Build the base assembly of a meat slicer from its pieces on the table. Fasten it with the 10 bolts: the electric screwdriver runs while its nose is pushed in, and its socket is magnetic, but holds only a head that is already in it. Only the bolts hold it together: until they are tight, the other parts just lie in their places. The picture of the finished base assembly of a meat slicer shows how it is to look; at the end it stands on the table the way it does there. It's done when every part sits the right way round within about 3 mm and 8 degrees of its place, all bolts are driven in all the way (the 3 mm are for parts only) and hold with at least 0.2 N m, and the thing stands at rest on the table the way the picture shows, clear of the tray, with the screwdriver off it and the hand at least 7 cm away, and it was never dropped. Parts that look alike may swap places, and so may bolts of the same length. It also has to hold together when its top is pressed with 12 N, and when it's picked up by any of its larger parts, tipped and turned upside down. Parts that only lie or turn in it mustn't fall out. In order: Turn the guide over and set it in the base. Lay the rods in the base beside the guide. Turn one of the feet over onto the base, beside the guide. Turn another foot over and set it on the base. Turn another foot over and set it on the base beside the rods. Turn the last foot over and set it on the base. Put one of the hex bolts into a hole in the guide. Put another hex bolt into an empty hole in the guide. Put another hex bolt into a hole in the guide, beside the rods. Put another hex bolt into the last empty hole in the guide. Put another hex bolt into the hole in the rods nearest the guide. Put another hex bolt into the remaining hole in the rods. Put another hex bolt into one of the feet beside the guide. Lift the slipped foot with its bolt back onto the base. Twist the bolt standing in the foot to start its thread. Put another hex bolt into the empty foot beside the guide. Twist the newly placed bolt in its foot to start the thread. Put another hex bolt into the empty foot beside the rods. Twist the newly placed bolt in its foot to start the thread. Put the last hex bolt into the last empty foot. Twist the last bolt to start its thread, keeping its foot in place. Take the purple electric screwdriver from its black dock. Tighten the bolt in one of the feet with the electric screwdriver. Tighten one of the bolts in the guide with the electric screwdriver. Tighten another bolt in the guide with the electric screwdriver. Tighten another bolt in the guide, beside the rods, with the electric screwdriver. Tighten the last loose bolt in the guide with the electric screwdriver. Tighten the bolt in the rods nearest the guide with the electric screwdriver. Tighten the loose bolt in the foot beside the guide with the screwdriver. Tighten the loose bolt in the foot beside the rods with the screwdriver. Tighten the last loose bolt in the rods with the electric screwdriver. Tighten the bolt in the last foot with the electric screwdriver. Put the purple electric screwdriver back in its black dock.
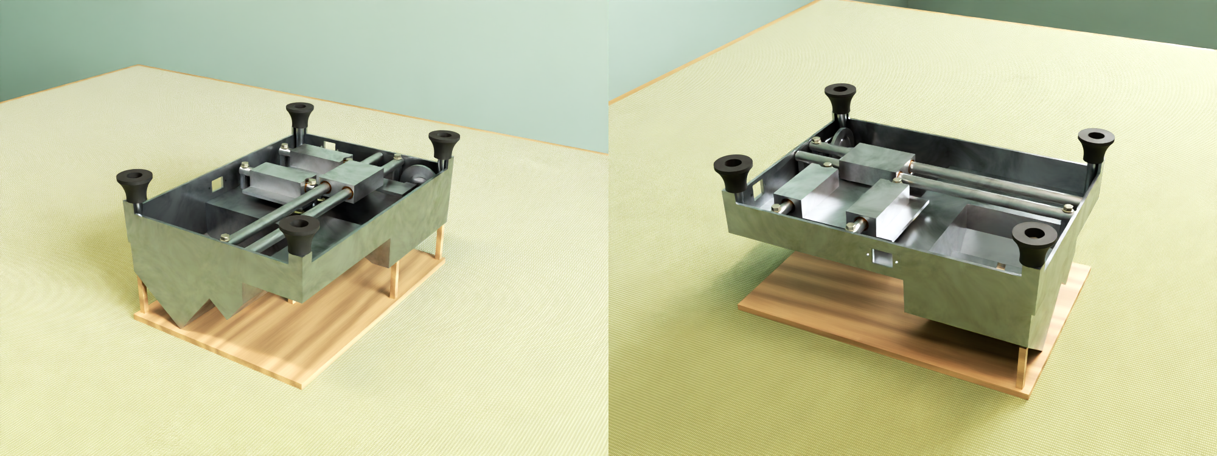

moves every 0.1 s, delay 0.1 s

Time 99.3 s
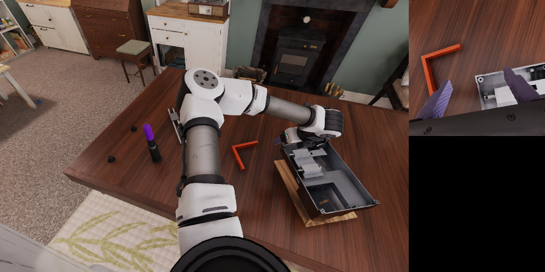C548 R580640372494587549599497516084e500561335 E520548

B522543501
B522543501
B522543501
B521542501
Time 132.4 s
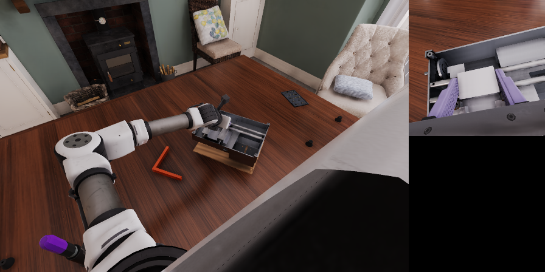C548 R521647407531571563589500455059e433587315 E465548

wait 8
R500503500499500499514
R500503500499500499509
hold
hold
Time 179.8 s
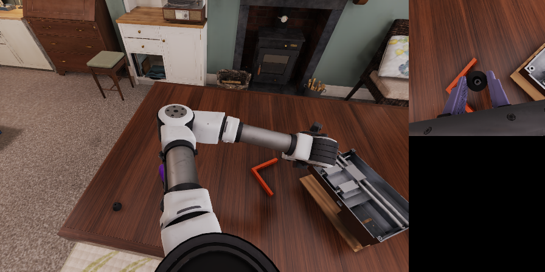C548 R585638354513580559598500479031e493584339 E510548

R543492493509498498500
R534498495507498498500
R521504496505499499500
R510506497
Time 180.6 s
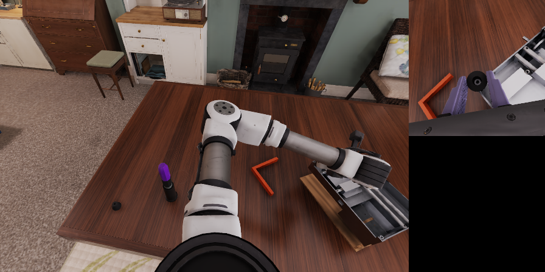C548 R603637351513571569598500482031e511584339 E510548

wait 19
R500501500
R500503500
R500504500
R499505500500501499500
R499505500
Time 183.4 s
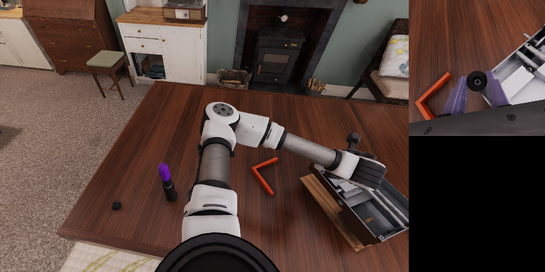C548 R603639351514572568598499481031e510585339 E510548

R500501500
hold
hold
hold
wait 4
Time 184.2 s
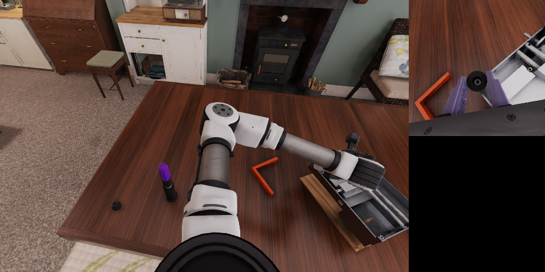C548 R603640351514572569598499481031e511585339 E510548

hold
hold
R501501499
R501501498
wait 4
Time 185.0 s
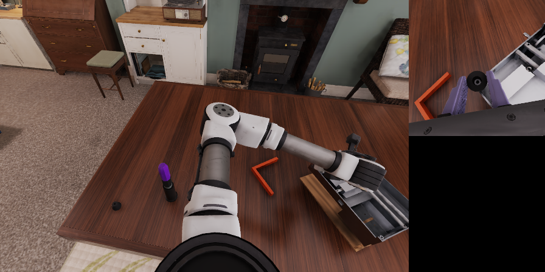C548 R603640351514571569598499481031e511585339 E510548

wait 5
R500501500500500500515
R500501500500500500509
hold
hold
R500498499
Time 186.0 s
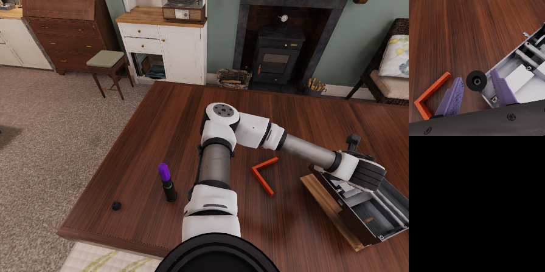C548 R603640351514571569598499481046e511586339 E510548

R500496497
R499493493
R498489490
R498489490
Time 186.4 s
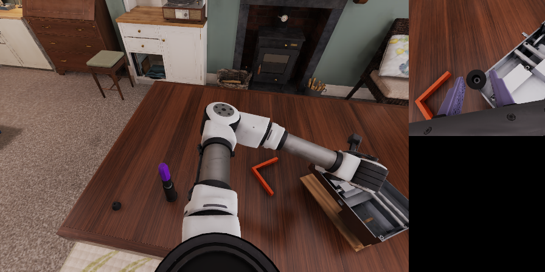C548 R603638348514571569598499481040e511584339 E510548

R499492492
R499496495
hold
hold
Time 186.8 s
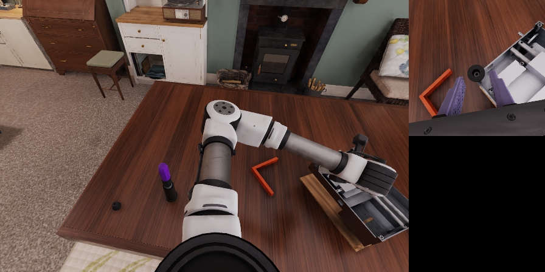C548 R602635346514571569598499481040e512584339 E510548

R500500500
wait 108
R499500500500500500494
R495498500499500500500
R489496500498500500500
R477491500496500501504
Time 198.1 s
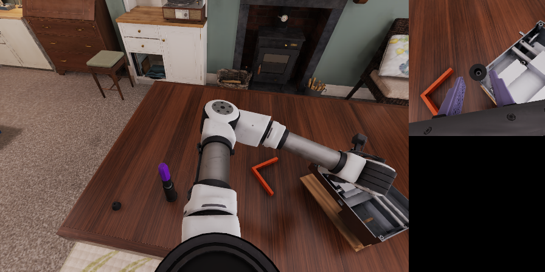C548 R599634345514573567598499481034e509583339 E510548

R465487500494500501500
R457484500492500502500
R454484499491500502500
R453483499491500502500
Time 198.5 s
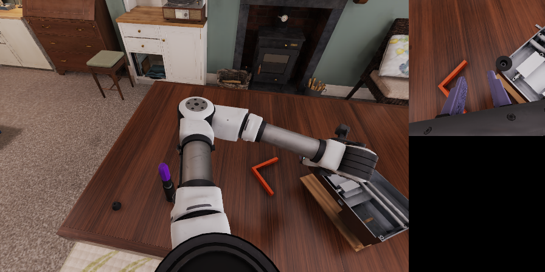C548 R583628345512579560598499481034e491580338 E510548

R452483499492500502500
R450482499492499502500
R448482499491499502500
R448485500491500502500
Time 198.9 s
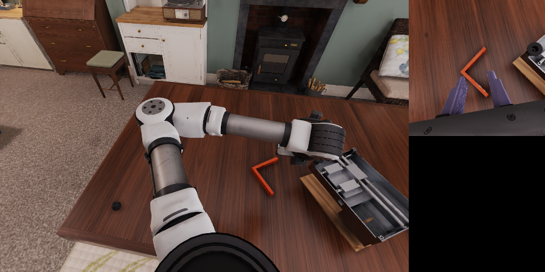C548 R559619345510587548598499482034e468578332 E510548

R449489501491500502500
R449493503491500502500
R449495505491500502500
R449498505491500502500
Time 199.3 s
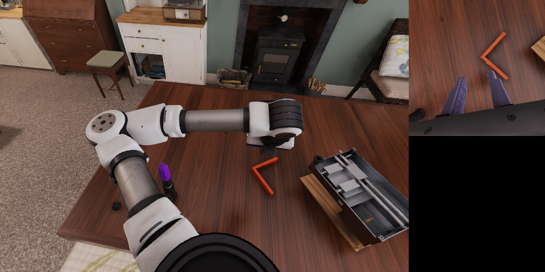C548 R540616346509592538598499481034e447579319 E510548

R449501504492499502500
R449502499492499502500
R449501494492500502500
R448500490492500502500
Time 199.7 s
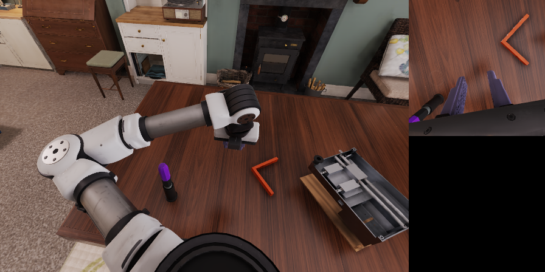C548 R518617345506596527598499482034e431581302 E510548

R448501487492500502500
R448501486492500502500e475491454
R449501486492500502500e478487453
R449500486492500502500
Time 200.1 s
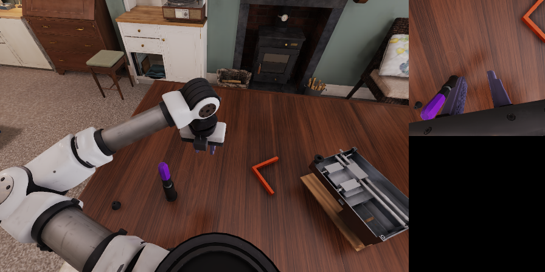C548 R496615340504599515598499482034e420578282 E510548

R450500486491500502500e486490458
R450501486491499502500e489482458
R449500487492499502500
R449501486492500502500e495485463
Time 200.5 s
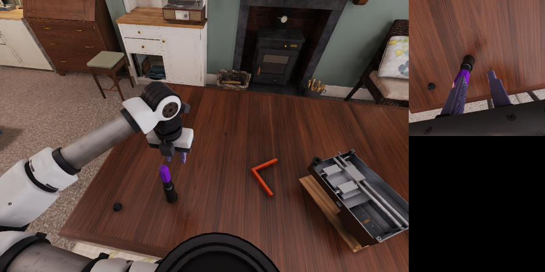C548 R472621333502600502598499483034e415578264 E510548

R449501487492500502500e497480466
R449499487492500502500
R449498486492500502500e502475473
R451502486493500502500e503476477
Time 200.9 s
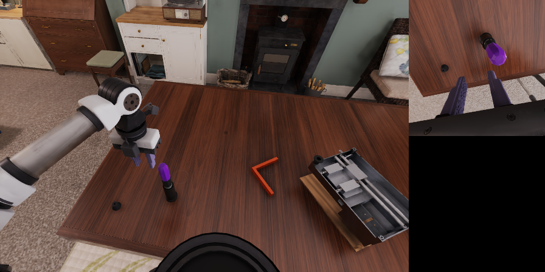C548 R452617328500600491598499482034e415566250 E510548

R453506487493500502500
R460517490494500502500
R467530493495500501500
R473540496496500501500
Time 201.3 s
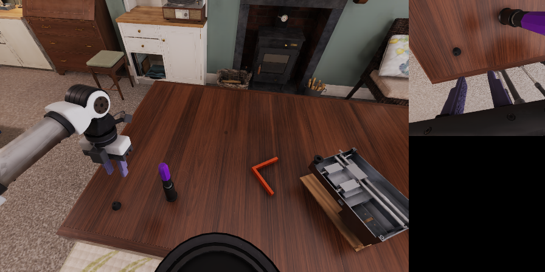C548 R435624323498598483598499482034e415565245 E510548

R476545498496500501500
R478547499496500501500
R478546498497500501500
R479544498498500502500
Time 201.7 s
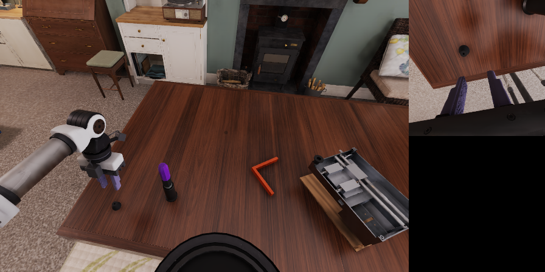C548 R424646322497597476598499483034e414574246 E510548

R482541497498500502500
R487530498498500501500
R492518498
R496508499
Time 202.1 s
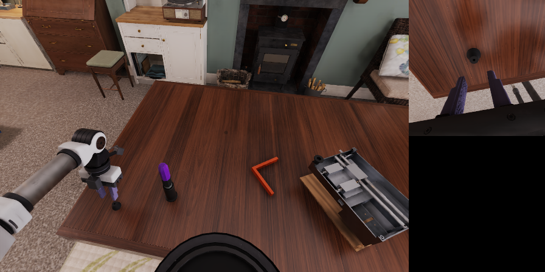C548 R419658321496596474599499483034e414579248 E510548

hold
hold
hold
hold
R500500500
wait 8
R500500500499500500500
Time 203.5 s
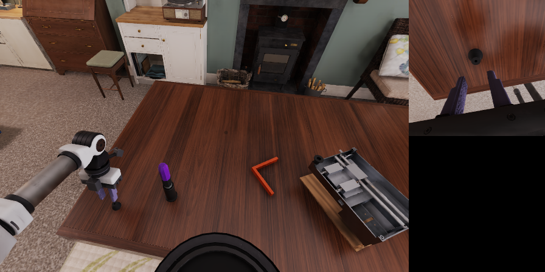C548 R419658321496597474599500483034e414580248 E510548

R500502500498500500500
R500503501496500501500e500504510
R501506502491500502500
R502508503486500502500
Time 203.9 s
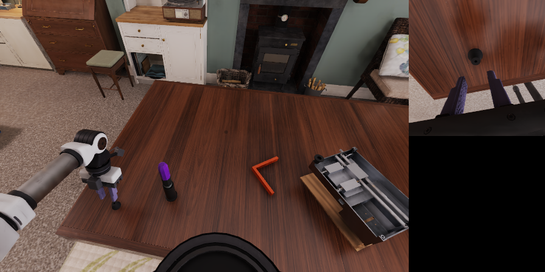C548 R419658322494593465599500483034e414579253 E510548

R502510503483500503500
R501512502482500503500e507493547
R500512501482500503500e510488550
R499510502482500504500e513492547
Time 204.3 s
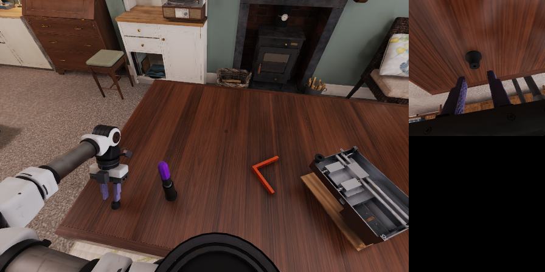C548 R419662322491582444599499483034e417577272 E510548

R500510500485501503500
R500510498488501502500
R499509495493500502500
R499509494497500501500
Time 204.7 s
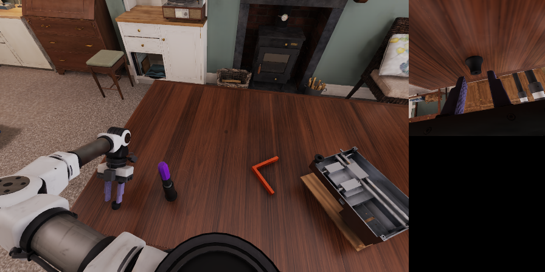C548 R419667321488571430599500483034e421580283 E510548

R499506495
R500504496
R500502498
hold
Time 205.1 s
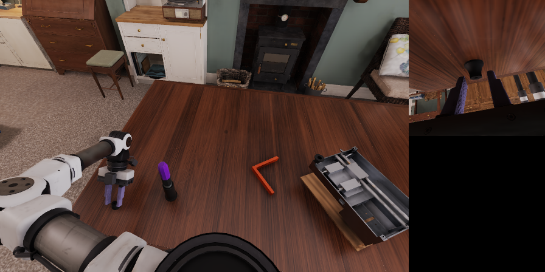C548 R419669320488570430598500483034e421581283 E510548

R500500500500500500475
hold
hold
hold
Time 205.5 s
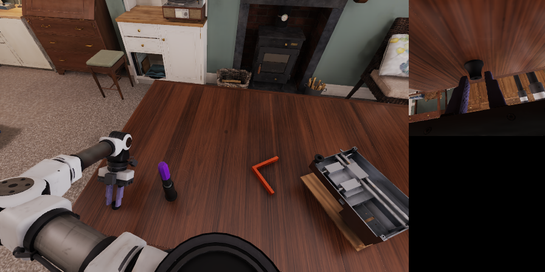C548 R419669320488570430598500483019e421581283 E510548

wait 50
R500499500
R500497501501500500500
R499495503504502499500
R498494508509504498500
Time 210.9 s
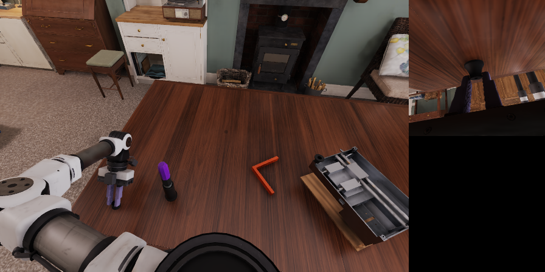C548 R419668320488571431598500482019e420580282 E510548

R498495514515507497500
R499498521522510494500
R499500525526511492500
R499500527527512490500
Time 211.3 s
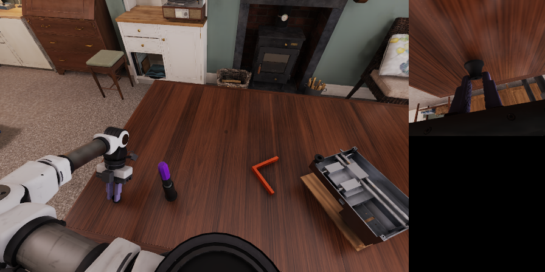C548 R418667328486589457595499469019e417576272 E510548

R500500527527513489500
R501500527527513488500
R502500528527513486500
R502501528527513485500e499530463
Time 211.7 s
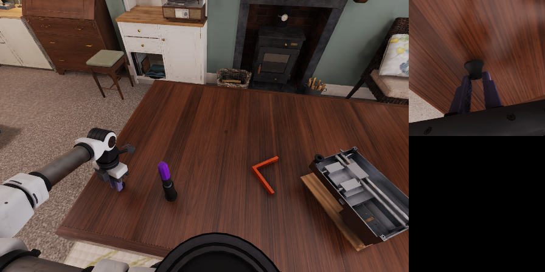C548 R419666340499600496587499451019e414579256 E510548

R501502527526513483500
R502503527525513482500
R503503526523512482500
R503502525522512481500
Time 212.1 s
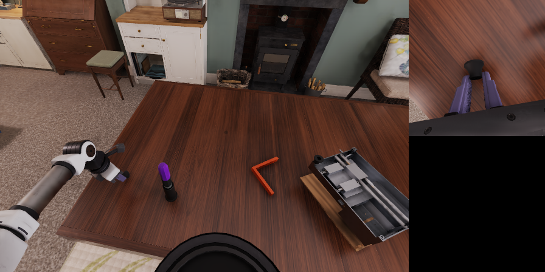C548 R419668350523594526577499436019e416597246 E510548

R503502522520512481500
R503504518516510484500
R504505513511507488500
R502505508507504493500
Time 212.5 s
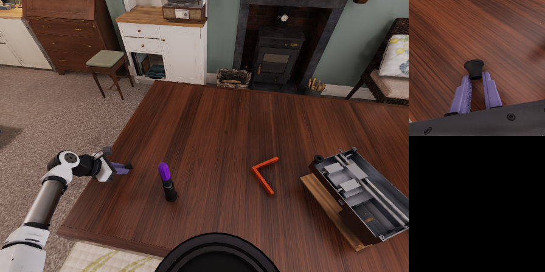C548 R420669359550575543566499425019e421612249 E510548

R500504503
hold
R501500500500500500500
hold
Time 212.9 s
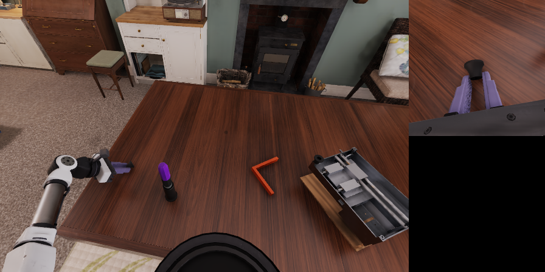C548 R421670360554571545564500423019e422614250 E510548

R500500500
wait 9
R500502500
R499503500
R499505500
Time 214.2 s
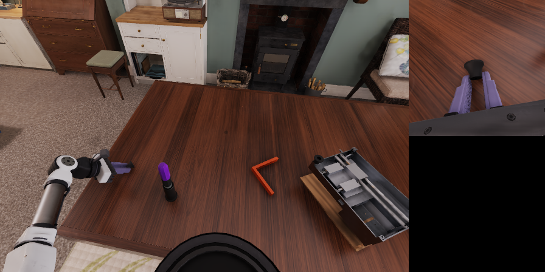C548 R421671360554571545564500423019e422614250 E510548

R499506500499500500500
R500506500
R500504500
R500502500
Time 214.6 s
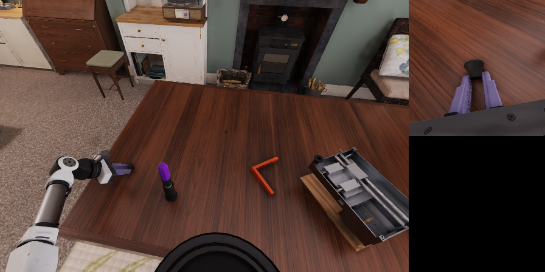C548 R420673360554572544564499423019e422615251 E510548

R500501500
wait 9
R500501500500500500515
R500501500500500500504
hold
hold
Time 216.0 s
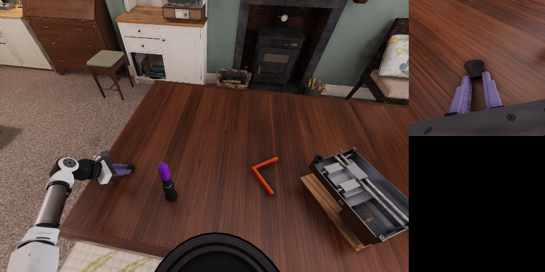C548 R420673360554571545564499423022e422615251 E510548

hold
hold
R500499500500500500521
R499498500
R498496499499500502500
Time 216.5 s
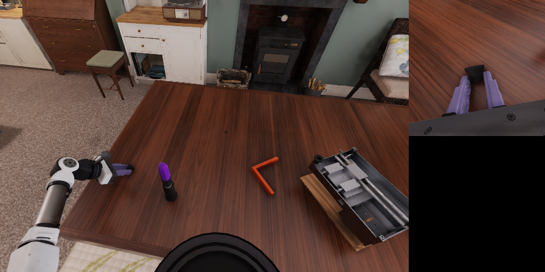C548 R420673360554572544564499423023e422615251 E510548

R497494499497500505500
R499492499492500509500
R501490501487500515500
R503489503483500520500
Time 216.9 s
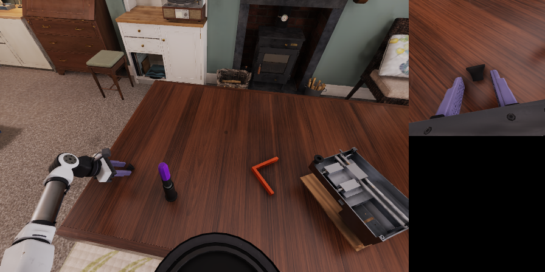C548 R420670360543583536564499423044e419606252 E510548

R504488503481500523500
R505490503479500524500e495454538
R506494503479500525500
R506499504479501525500
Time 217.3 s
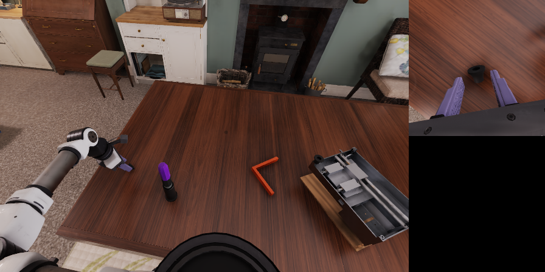C548 R422665361516598512565499424044e416586268 E510548

R505501505479500525500
R505503506480500524500
R505502505481500523500
R504501504485500518500
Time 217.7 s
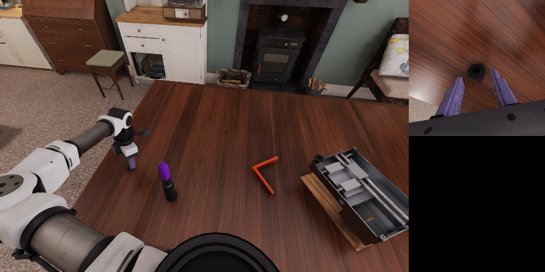C548 R424666363480596482564499424044e425577292 E510548

R504501503490500512500
R502501501495500506500
hold
R500500500
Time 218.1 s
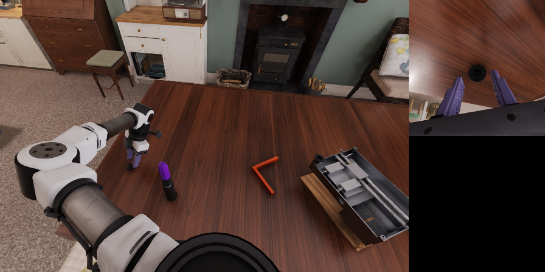C548 R425666364466589470565500424044e429577300 E510548

hold
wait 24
R499501500
R499503499
R499506498
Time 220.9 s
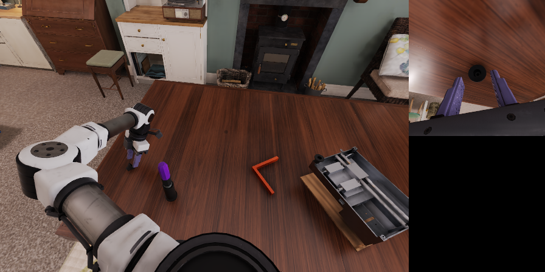C548 R425667364466589471565499424044e429577300 E510548

R498508497
R496510497
R496510497
R497508497
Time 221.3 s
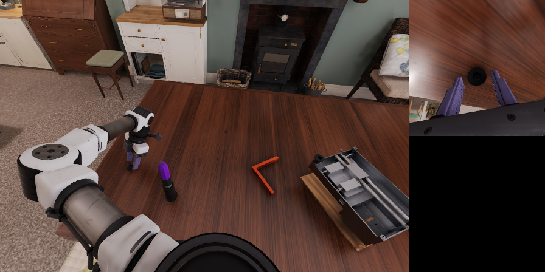C548 R424670363466589470565499424044e429579299 E510548

R498505498
hold
hold
R500500500500500501476
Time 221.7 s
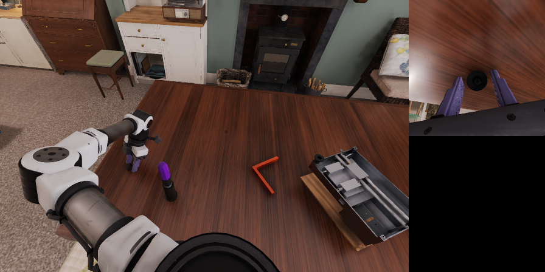C548 R423672362466589471565499424044e429580299 E510548

hold
hold
hold
hold
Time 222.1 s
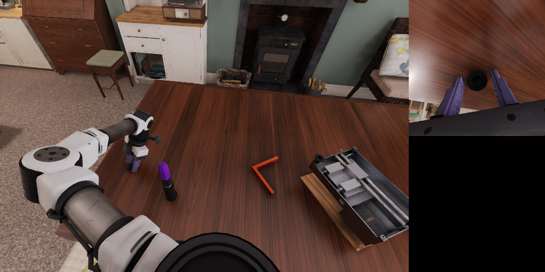C548 R423672362465589471565500424040e429580299 E510548

hold
hold
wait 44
E487500
E460500
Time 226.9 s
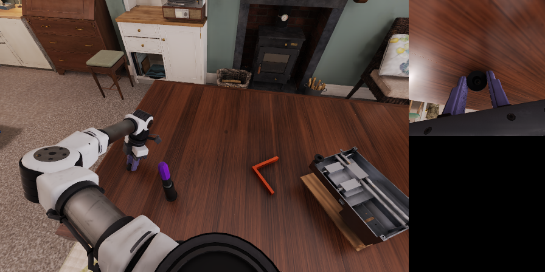C548 R422672362466589470565500424031e428580298 E509548

E425500
E394500
E377500
E377500
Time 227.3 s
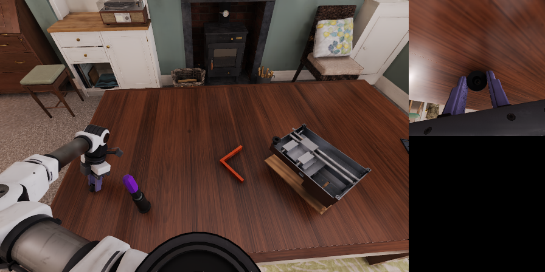C548 R380672323479589460589500454031e409580267 E487548

E395500
E427500
hold
hold
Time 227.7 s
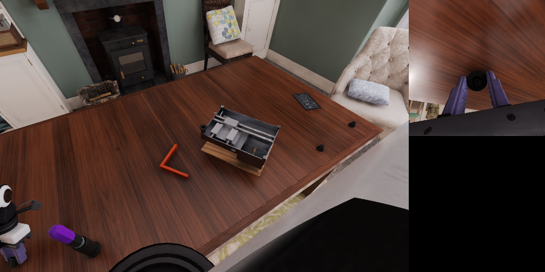C548 R355672272495589455599500489031e403580230 E466548

hold
hold
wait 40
R500496500
R501491500
